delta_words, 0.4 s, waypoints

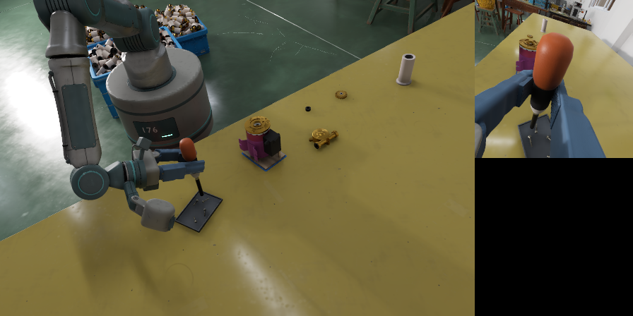R -178 638 624, 85 34 39, 42 0 -91, 28. Base. Camera 781, -9 71 70, 99 13 0

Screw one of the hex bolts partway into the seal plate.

R left 6 down 1 near 3 close 28 B500500500
